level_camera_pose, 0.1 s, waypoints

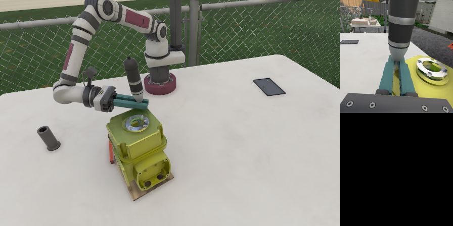R -91 352 452, 98 14 -10, -10 0 -99, 10. Camera 561, -2 65 76, 100 4 0
R477588363598514490490500401010

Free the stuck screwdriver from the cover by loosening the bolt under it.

R477588363598515489489500401000
